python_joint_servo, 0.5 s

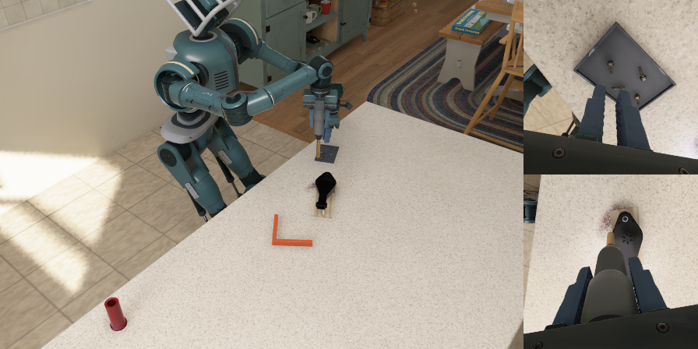R joints 95 21 -78 75 -88 104 -54, 531 -100 276, 0 1 -100, 95 32 0, 38. L joints 51 26 -53 89 -119 103 87, 479 127 64, -7 -10 -99, 63 -78 3, 13. Torso joints 363. Base. Camera 1042 -1500 1199, -37 70 -61, 90 44 -4
right.servo_j([1.665, 0.374, -1.370, 1.305, -1.540, 1.814, -0.951])
right.gripper.move(0.038)
left.servo_j([0.895, 0.455, -0.922, 1.553, -2.074, 1.790, 1.525])
left.gripper.move(0.013)
torso.move(0.363)
base.move(0.000, 0.000, 0.000)

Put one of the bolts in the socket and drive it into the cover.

right.servo_j([1.666, 0.374, -1.369, 1.305, -1.538, 1.817, -0.950])
right.gripper.move(0.028)
left.servo_j([0.832, 0.448, -0.901, 1.527, -2.115, 1.749, 1.740])
left.gripper.move(0.010)
